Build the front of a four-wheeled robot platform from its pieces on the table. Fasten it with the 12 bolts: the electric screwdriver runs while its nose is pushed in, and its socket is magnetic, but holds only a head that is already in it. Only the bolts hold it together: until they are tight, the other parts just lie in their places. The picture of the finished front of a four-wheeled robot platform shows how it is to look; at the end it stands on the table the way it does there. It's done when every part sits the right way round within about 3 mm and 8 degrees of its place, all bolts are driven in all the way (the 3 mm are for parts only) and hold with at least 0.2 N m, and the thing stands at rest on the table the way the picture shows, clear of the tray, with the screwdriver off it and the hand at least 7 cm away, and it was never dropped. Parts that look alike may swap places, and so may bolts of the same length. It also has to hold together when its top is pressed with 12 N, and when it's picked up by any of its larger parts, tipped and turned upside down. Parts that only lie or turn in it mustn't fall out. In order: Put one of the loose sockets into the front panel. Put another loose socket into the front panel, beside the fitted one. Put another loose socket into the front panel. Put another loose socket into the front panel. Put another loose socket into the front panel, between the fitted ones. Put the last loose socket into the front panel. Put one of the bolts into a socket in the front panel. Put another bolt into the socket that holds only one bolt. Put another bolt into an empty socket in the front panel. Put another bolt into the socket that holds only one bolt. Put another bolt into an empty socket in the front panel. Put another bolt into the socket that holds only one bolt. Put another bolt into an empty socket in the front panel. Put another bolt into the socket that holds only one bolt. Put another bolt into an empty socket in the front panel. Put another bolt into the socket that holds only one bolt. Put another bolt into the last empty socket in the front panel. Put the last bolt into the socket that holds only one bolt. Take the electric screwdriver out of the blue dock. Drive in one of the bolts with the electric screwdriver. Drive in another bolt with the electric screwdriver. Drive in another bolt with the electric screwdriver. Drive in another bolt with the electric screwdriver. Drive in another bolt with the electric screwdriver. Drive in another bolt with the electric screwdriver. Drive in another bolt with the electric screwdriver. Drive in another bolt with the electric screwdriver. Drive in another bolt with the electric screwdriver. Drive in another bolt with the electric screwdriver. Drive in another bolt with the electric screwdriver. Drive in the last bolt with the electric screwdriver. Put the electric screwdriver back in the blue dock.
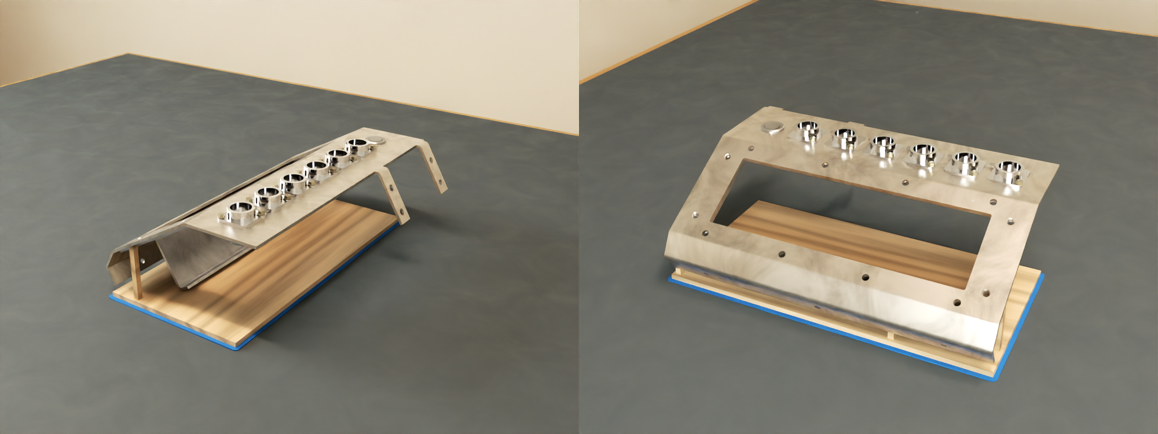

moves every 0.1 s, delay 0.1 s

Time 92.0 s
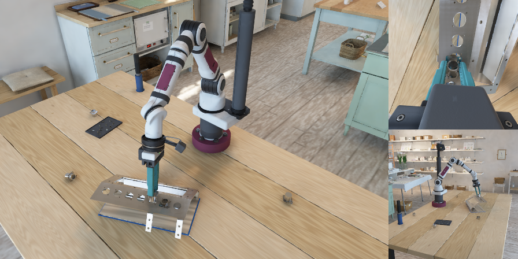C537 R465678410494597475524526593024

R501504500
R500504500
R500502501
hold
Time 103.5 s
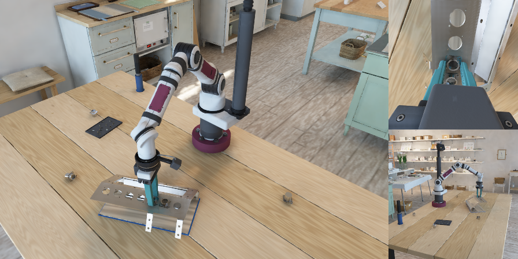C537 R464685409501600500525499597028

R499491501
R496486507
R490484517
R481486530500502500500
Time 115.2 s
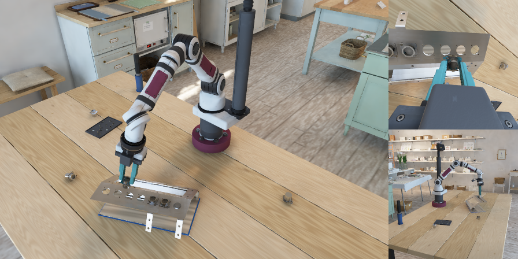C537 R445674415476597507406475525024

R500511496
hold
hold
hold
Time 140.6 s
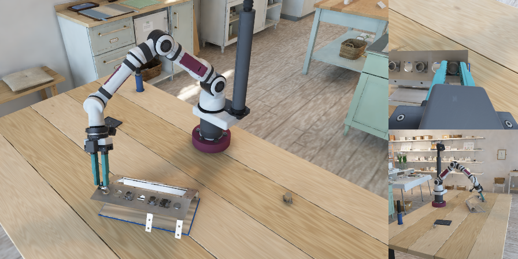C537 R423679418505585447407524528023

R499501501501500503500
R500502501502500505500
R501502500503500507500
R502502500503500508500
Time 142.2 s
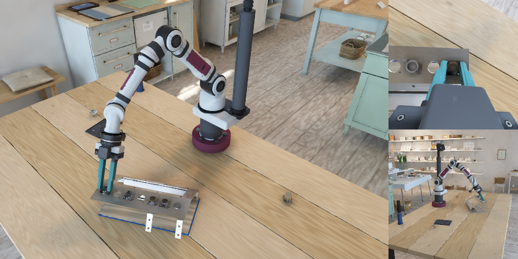C537 R425683418483587454405498530023

R500504500
hold
hold
hold
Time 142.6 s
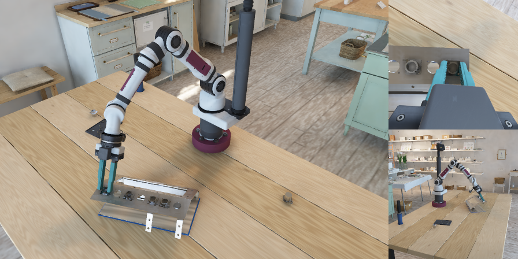C537 R425684417483587454405497530023

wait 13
R500504501501500500515
R500502500501500500504
R500501500
hold
hold
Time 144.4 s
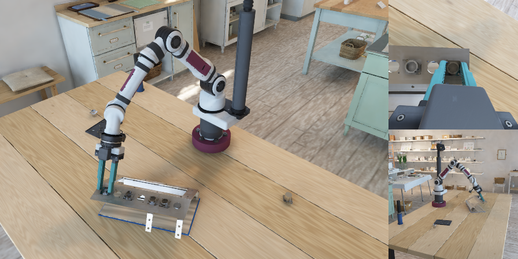C537 R425684417483587454405497530027

hold
hold
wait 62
R500498500
R500494500
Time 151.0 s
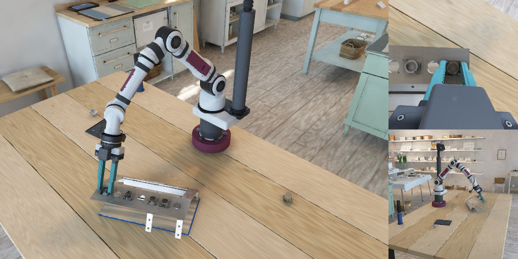C537 R425684417483587454405497530027

R499488504
R497483511
R493484524500502499500
R488489537500505499518
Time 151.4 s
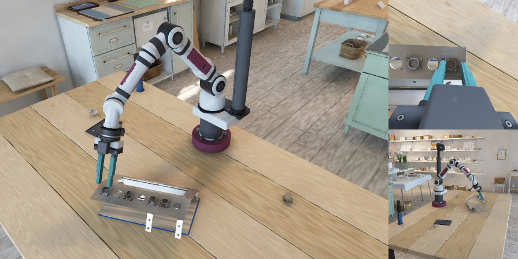C537 R423678422483587454405497531027

R484495547500509498500
R482500552501514497500
R480504553502518496500
R478505553502520496500
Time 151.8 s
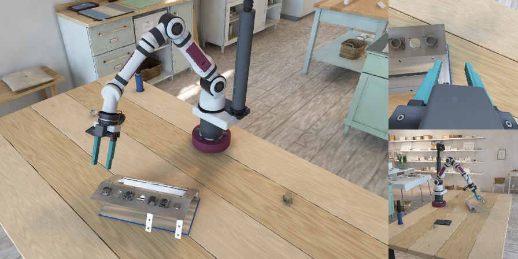C537 R416677443478588458412501547045

R477505554502521496500
R478504554502522496500
R478504554502522496500
R477506553502522497500
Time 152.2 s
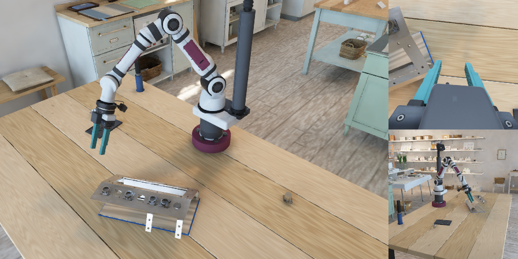C537 R406678465473590466430505571045

R477506553502522497500
R478504553502522496500
R479502552502522496500
R480503551503521496500
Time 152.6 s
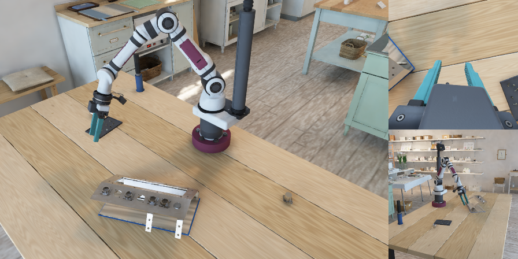C537 R397680486469592476455508589045

R479504552503521496500
R478504553502522496500
R479504554502522497500
R480506556502522497500
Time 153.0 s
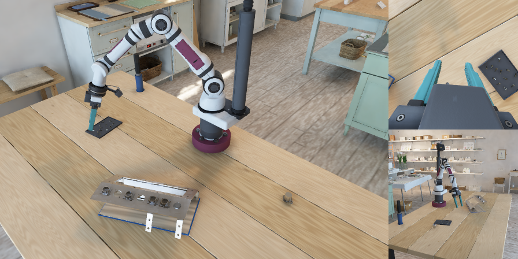C537 R389681507470594487483508598045

R481507556502522496500
R482508554502522496500
R483510554502522497500
R482511556502522497500
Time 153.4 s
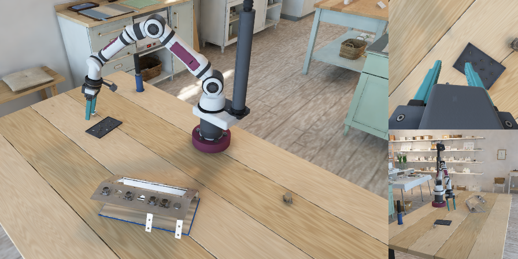C537 R381685529473596497514507599045

R483512555502521497500
R485512554502521497500
R486512552503520497500
R486513549502518497500
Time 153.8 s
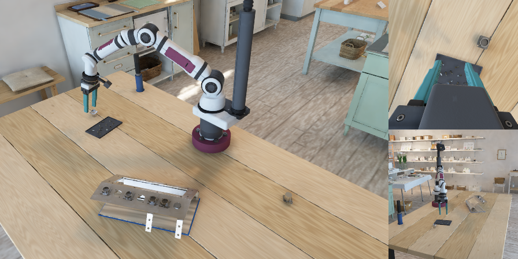C537 R375690551479598506542503591045

R487516544502514498500
R489518539502509499500
R493519528501505500500
R496520516
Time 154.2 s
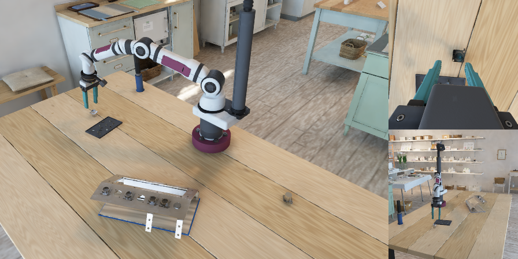C537 R371696567484598509554501584045

R497515507501501501500
hold
R499502500
hold
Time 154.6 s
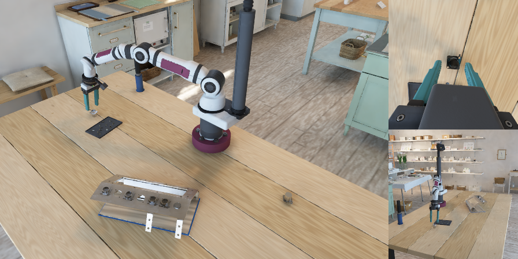C537 R370700568483598510555501583045

hold
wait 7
R500501501
R500505501
R501509502501500499500
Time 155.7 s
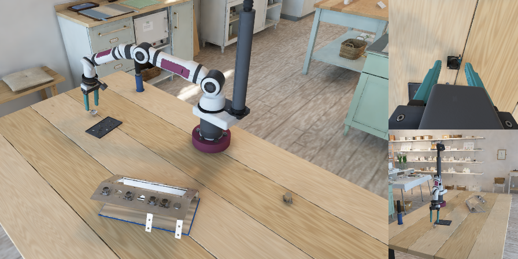C537 R370701568483598510555501583045

R501511501
R501510500
R500508499
R500505499
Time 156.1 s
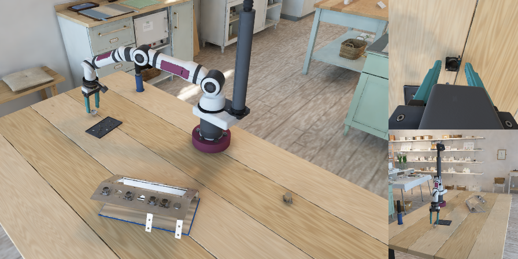C537 R370705569484598511555500583045

R499503499
R500502500
R500501500
hold
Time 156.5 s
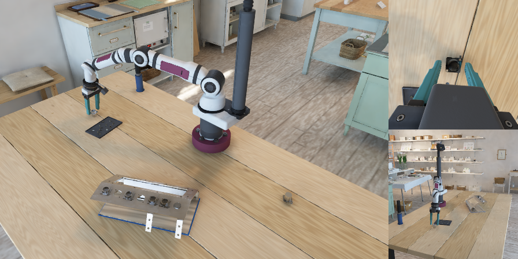C537 R370706569484598511555500583045

R500500500500500500470
hold
hold
hold
hold
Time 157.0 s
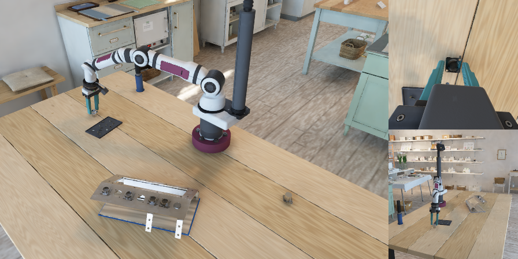C537 R370706569484598511555500583024

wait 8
R500499500
R501491498
R502480495500499500500
R505472483500495498500
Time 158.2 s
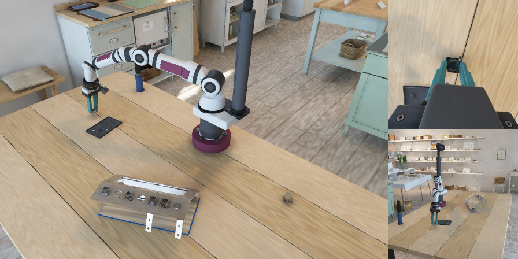C537 R371702568483598511555500584024

R510469469499489496500
R514472459499482495500
R515477454498476495500
R516481451498471495500
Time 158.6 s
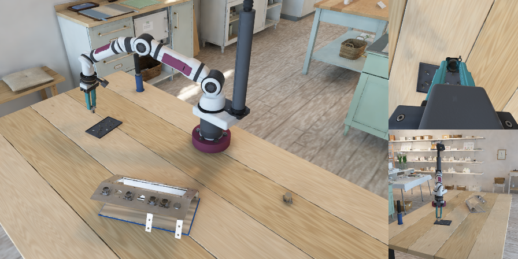C537 R375691553486599507534498594024

R517482450498468495500
R517484448498466496500
R517485447498466496500
R518487448497466497500
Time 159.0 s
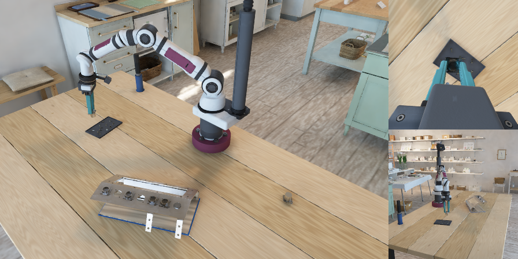C537 R382684532489599500488499599024

R519488450497466497500
R520489452497466498500
R520491452497466498500
R521494452497466499500
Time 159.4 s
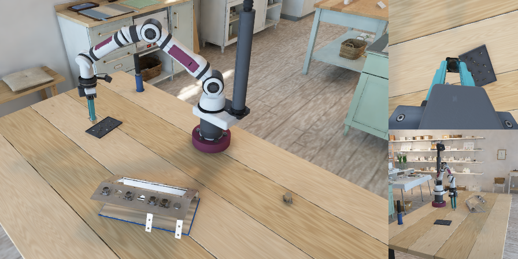C537 R391680512493599492443502582024

R521495452497466500500
R523493452497465500500
R524491452496465500500
R525492453496466501500
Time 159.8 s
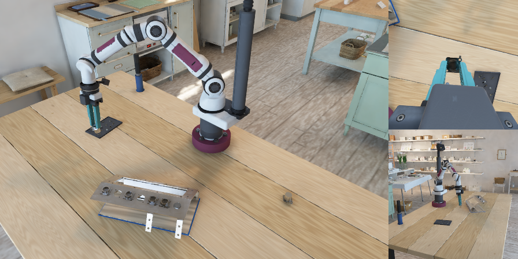C537 R400677492498599487411504546024

R524495455496466501500
R523496455496466502500
R522496455495466502500
R522495454495466503500
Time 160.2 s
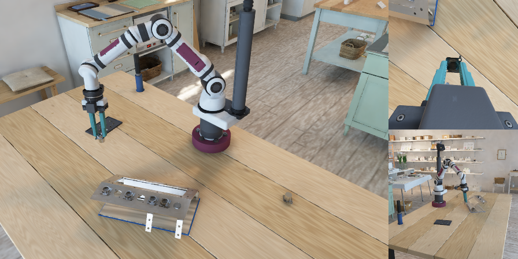C537 R410675474502598482400502499024

R521494453495466503500
R520493453494467504500
R520494455494467504500
R521495456493467505500
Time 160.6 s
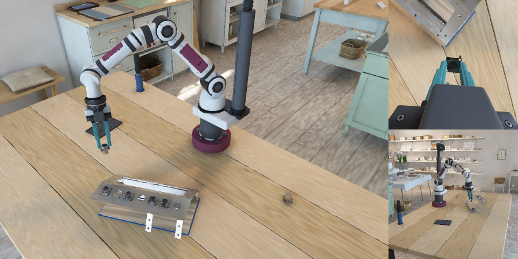C537 R418673455506597477412495454024

R521496456493467506500
R520495454493467506500
R519495452493467506500
R520497452492469506500
